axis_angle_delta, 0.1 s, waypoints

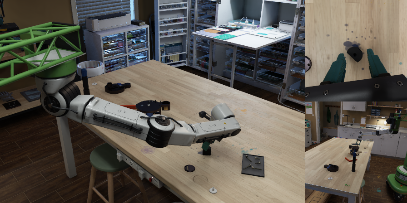R 818 -382 64, 25 33 -91, 97 -16 20, 49. Base. Camera -349 -825 896, 76 48 -44, 53 -85 -2

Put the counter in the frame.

position: 0.2 0.2 0.1; rotation: -0.63 0.18 0.76 13.8; gripper: 4.6
